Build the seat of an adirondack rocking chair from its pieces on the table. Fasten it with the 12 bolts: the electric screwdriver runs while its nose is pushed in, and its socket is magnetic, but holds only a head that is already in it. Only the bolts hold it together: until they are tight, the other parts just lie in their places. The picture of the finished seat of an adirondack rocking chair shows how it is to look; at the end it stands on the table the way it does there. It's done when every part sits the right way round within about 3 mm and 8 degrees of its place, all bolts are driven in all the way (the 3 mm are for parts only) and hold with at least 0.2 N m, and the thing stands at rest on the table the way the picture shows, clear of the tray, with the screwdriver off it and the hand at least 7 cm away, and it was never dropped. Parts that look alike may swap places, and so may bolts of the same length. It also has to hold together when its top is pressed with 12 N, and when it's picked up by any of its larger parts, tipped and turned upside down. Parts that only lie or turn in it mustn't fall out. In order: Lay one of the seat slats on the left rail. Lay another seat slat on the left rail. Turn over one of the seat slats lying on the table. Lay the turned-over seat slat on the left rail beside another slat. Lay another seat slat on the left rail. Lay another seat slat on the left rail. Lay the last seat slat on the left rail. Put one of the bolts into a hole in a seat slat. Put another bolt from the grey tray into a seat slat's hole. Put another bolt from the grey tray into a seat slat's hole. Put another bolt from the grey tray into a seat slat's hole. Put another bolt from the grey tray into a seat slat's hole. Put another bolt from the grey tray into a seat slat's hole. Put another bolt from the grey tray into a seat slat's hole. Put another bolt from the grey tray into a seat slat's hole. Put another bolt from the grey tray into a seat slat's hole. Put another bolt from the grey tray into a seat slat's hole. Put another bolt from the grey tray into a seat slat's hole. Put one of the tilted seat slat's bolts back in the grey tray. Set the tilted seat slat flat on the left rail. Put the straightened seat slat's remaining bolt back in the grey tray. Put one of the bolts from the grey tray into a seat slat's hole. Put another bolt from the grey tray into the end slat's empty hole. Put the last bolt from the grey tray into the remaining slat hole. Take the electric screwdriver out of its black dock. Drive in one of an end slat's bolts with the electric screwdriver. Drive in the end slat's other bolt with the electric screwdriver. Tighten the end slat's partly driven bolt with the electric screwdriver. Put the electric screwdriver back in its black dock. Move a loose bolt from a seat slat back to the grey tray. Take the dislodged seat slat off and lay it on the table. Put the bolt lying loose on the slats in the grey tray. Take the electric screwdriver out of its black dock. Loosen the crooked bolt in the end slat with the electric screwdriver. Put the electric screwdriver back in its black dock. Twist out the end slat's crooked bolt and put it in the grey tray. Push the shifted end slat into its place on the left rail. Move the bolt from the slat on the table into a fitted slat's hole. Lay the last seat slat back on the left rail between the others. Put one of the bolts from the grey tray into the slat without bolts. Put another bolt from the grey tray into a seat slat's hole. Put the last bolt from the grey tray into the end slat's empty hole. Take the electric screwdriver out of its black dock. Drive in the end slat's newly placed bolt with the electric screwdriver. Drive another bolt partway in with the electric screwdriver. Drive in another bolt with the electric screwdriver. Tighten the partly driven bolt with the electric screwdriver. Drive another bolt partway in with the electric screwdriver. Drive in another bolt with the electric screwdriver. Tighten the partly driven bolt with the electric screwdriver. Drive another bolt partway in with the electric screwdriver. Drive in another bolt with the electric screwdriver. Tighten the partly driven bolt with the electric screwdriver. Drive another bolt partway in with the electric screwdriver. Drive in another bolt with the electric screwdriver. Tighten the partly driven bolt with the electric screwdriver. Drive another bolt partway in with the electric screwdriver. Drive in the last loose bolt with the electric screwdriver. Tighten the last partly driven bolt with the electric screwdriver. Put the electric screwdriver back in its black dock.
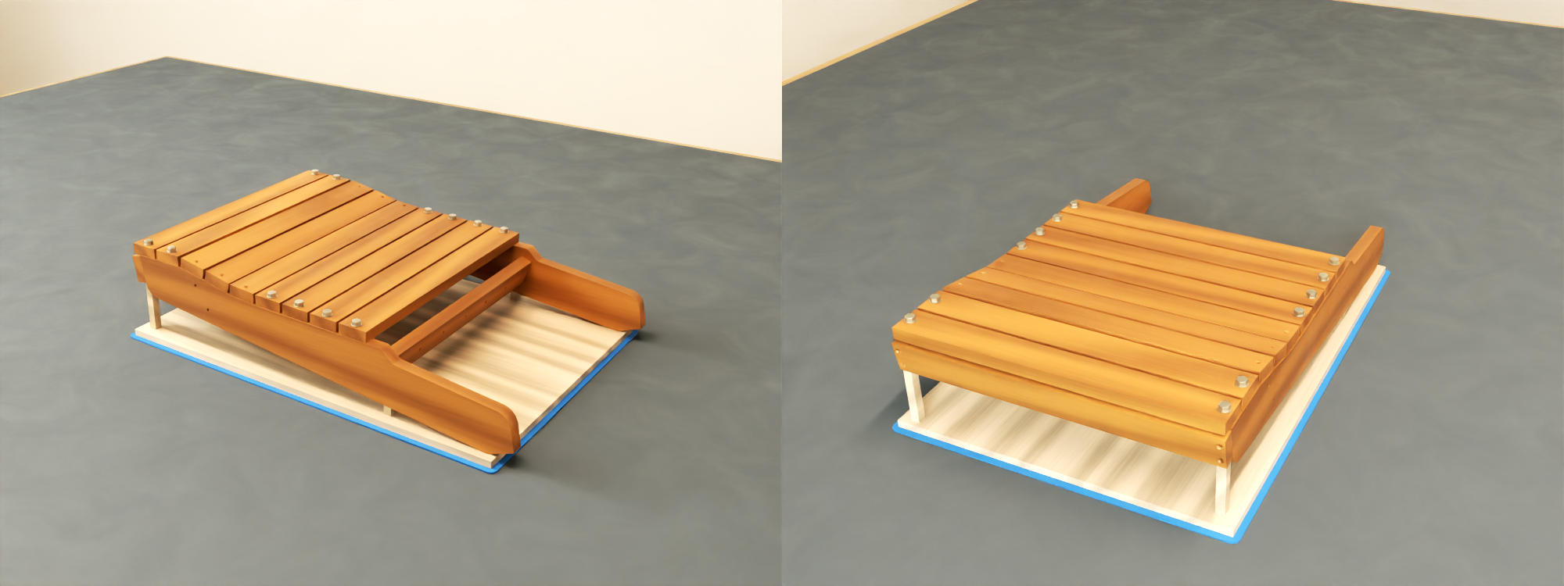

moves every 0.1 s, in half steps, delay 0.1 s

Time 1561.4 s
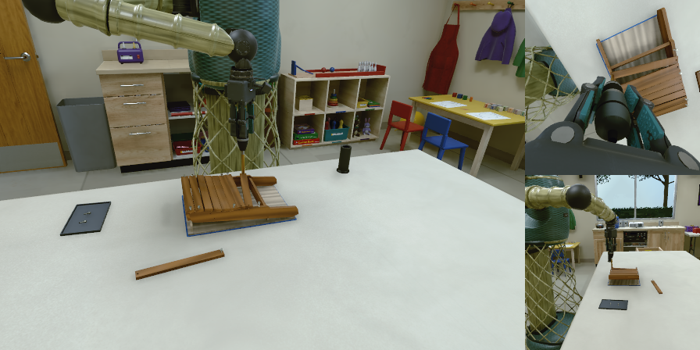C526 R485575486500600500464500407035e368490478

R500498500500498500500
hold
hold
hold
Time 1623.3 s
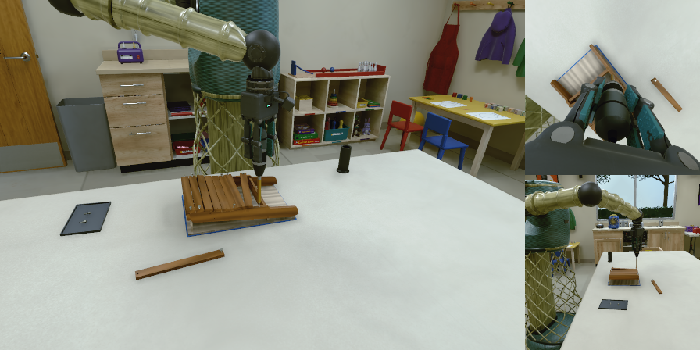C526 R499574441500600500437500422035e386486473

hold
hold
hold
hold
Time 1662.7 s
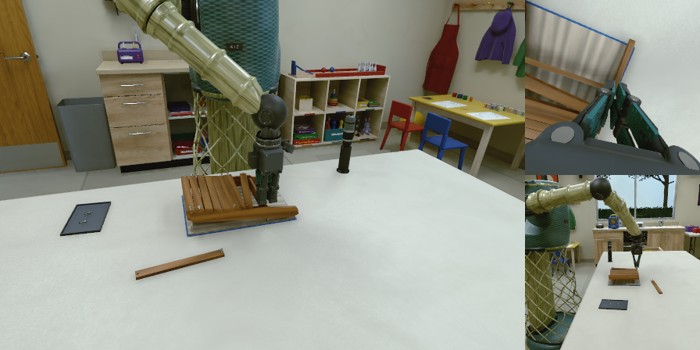C526 R504608442500600500535500406005e412478470

hold
hold
hold
hold
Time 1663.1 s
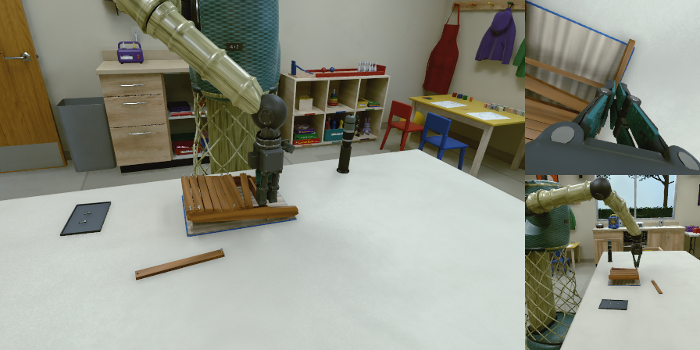C526 R504608442500600500535500406005e412478470

hold
R500500502500494500500
R498500504500486500500
R498500506500474500500
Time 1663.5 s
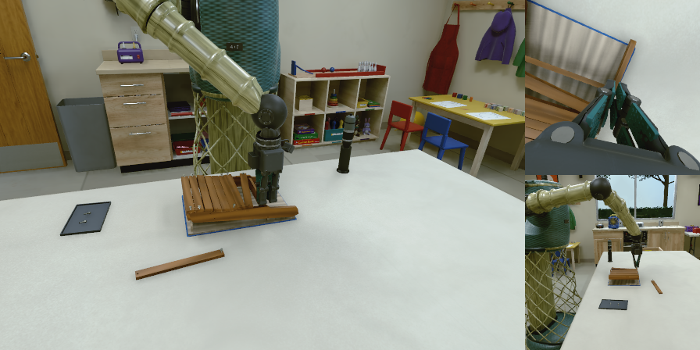C526 R504608443500600500538500407005e412478470

R496500506500464500500
R494500506502456500500
R493500508502450500500
R493500508500446502500
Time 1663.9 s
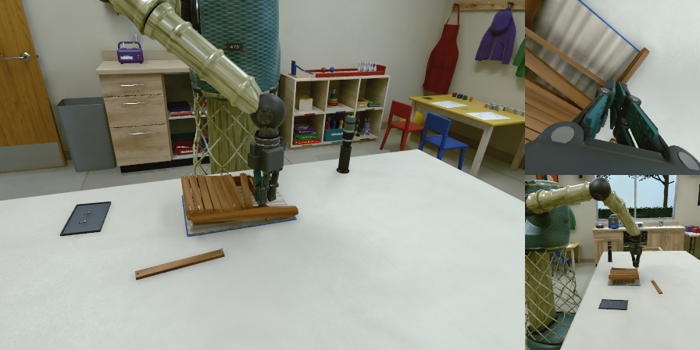C526 R503608444500600500563500422005e410479470

R492500506500444502500
R492500504500446500500
R492500504500446500500
R490500505500446500500
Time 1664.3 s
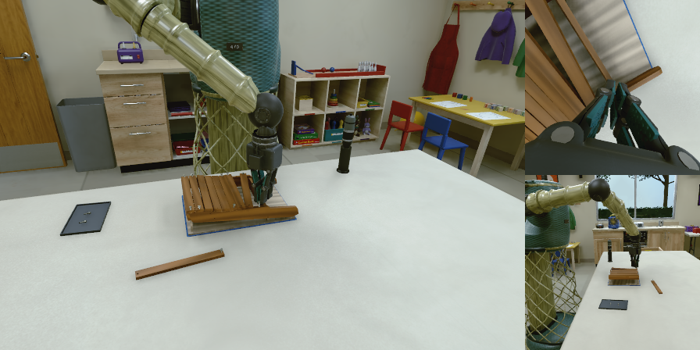C526 R502608445500600500589500454005e407480470

R490500503500446500500
R490500503500446500500
R490500501500446502500
R490500501500446502500
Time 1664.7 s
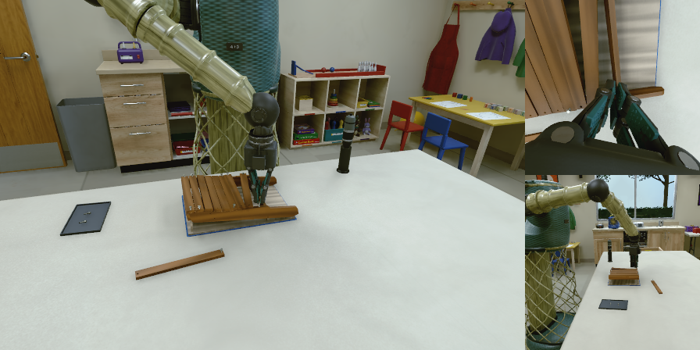C526 R500608446500600500599500488005e404481470

R490500499500446500500
R490500499500446500500
R492500497500446500500
R492500497500446500500
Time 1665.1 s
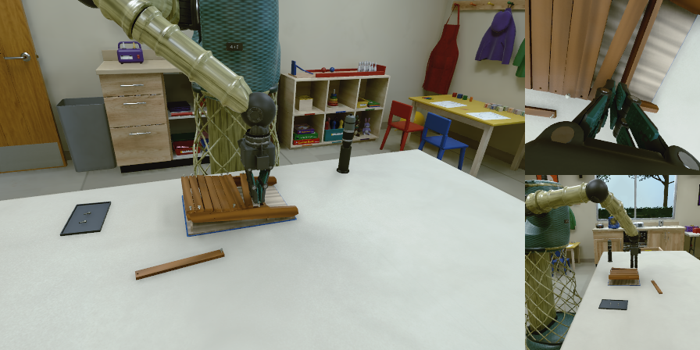C526 R497607446500600500594500534005e401482470

R492500495500446500500
R492502495500446500500
R494502492500446500500
R494502492500446502500
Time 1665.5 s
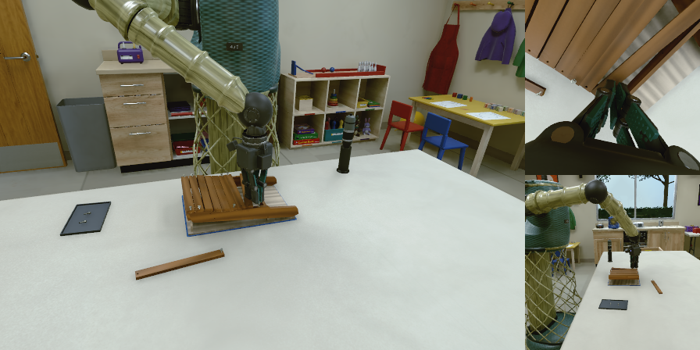C526 R496607445500600500573500568005e399483471

R494502492500446502500
R496502492500446500500
R495502490500446500500
R497502490500448500500
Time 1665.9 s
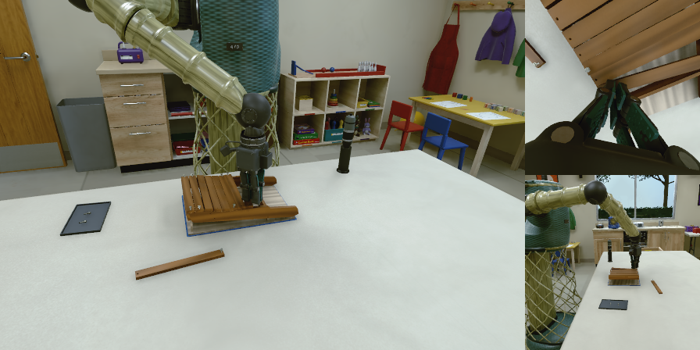C526 R494607443500600500544500590005e397484471

R497502490500446500500
R499502490500446500500
R499502490500446500500
R501502490498446500500
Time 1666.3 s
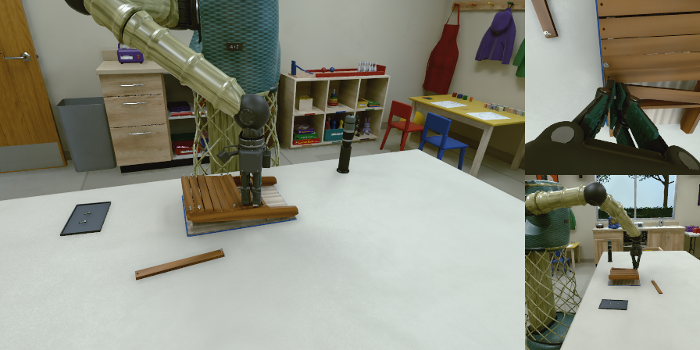C526 R494607441500600500500500600005e396485471

R501502490498446500500
R503502490500446502500
R503502490500446502500
R505502492498446500500
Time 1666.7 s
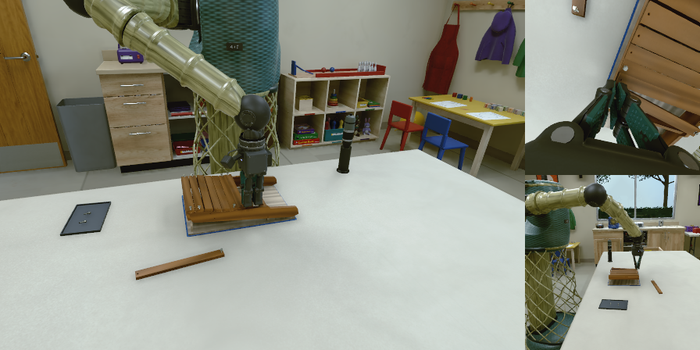C526 R494607438500600501460499592005e397487470

R505502492498446500500
R507502492500446500500
R508502494500446500500
R508502494498446500500
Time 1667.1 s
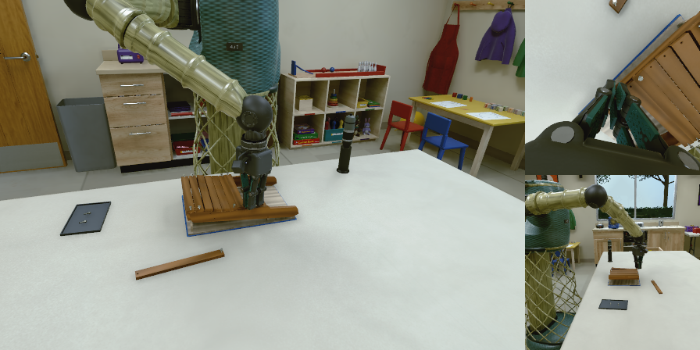C526 R495607437500600500430500572005e397488470

R508502496498446500500e502512500
R510502495500446500500
R510502497500446500500
R510502497498446500500
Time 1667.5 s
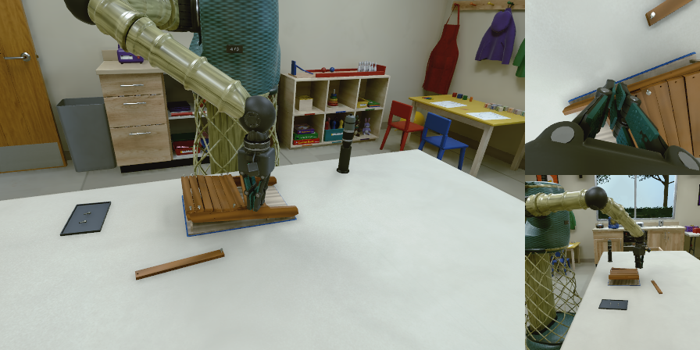C526 R497607436500600500408500538005e398491470

R510502499498446500500
R510502499500446500500
R510502499502446500500
R510502501500446500500
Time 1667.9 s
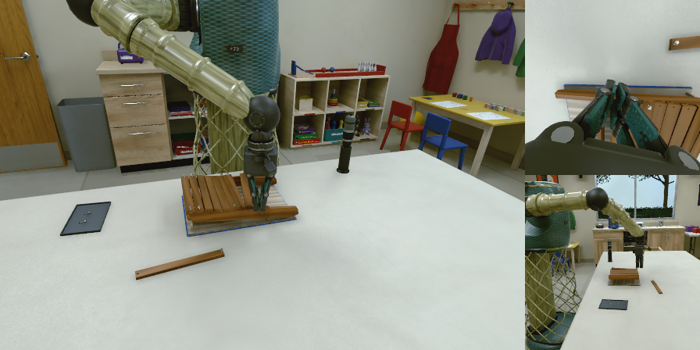C526 R499607435500600500400500498005e400492470

R510502503500446498500
R510502503500446498500
R510502505500446500500
R508502505500450500500
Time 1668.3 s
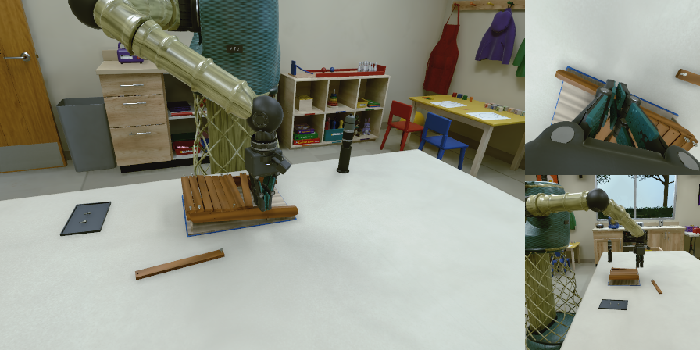C526 R501607436500600500409500458005e401493470

R508502505500454500500
R506502504500466498500
hold
hold
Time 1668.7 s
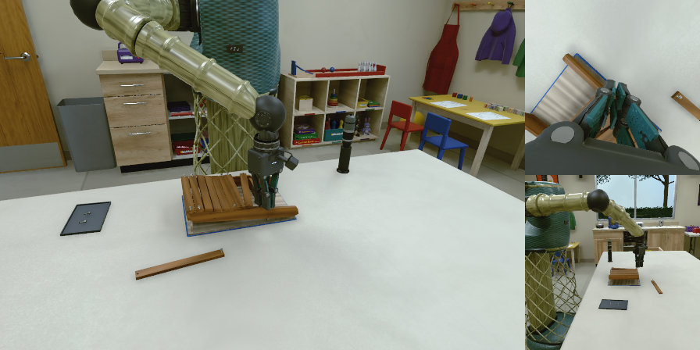C526 R503607437500600500428500431005e402493470

hold
hold
hold
hold
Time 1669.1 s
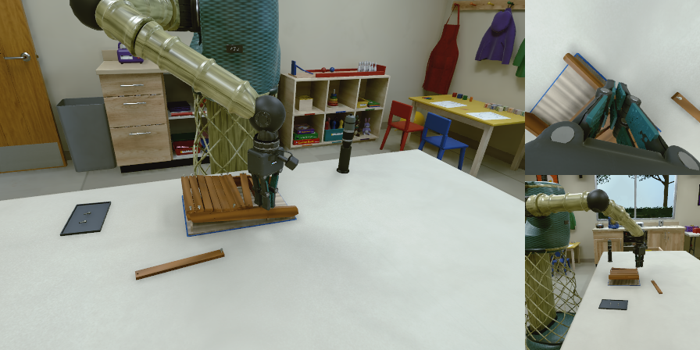C526 R503607437500600500429500430005e401494470

hold
hold
hold
hold
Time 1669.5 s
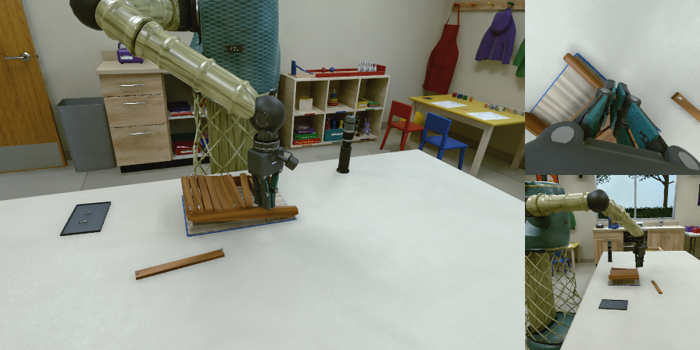C526 R503607437500600500429500430005e402494470

hold
hold
hold
hold
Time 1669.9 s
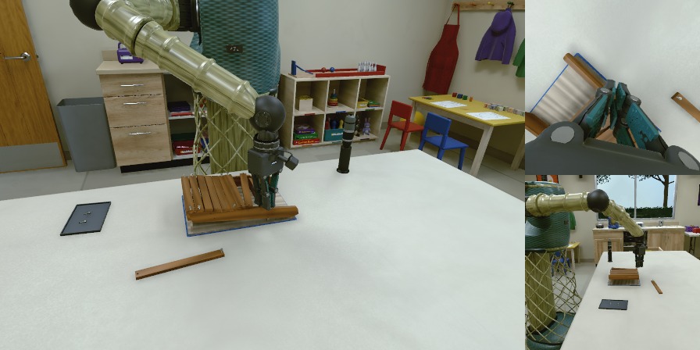C526 R503607437500600500429500430005e402494470

hold
hold
hold
R502500500
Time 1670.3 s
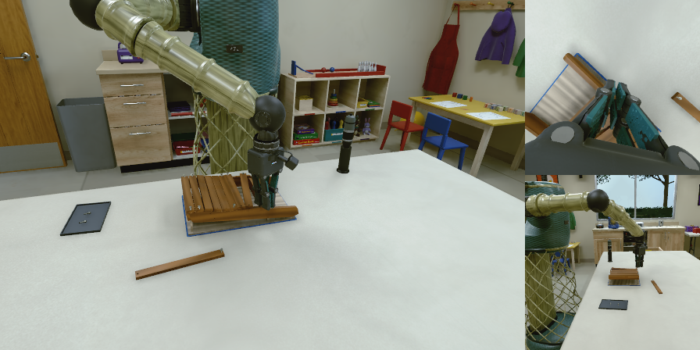C526 R503607437500600500429500430005e402494470

hold
hold
hold
hold
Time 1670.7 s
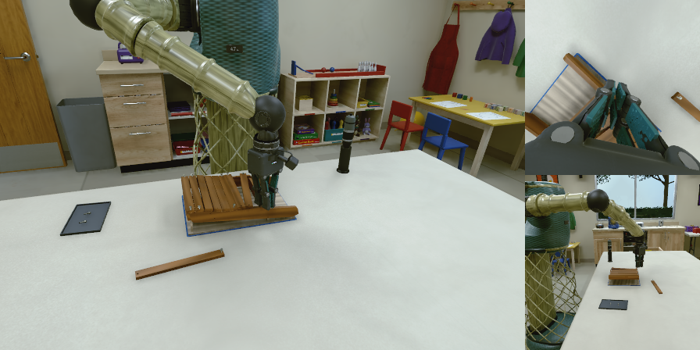C526 R503607437500600500429500430005e402494470

hold
hold
hold
hold
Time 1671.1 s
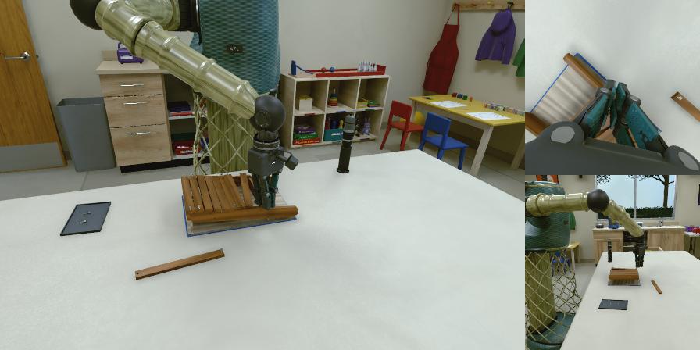C526 R503607437500600500429500430005e402494470

hold
hold
hold
hold
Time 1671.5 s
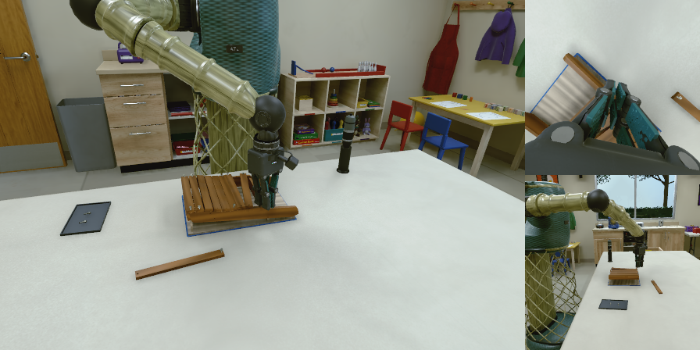C526 R503607437500600500429500430005e402493470

hold
hold
hold
hold
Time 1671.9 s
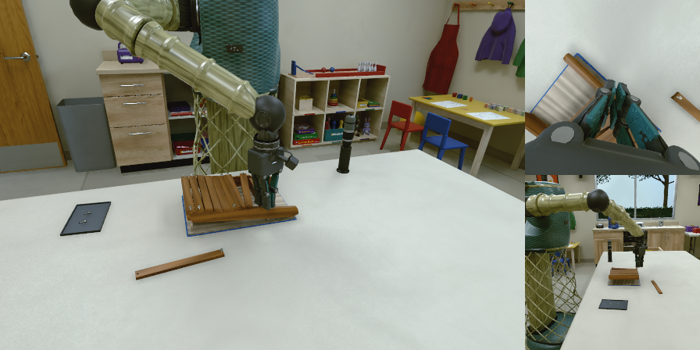C526 R503607437500600500429500430005e402493470

hold
hold
hold
hold
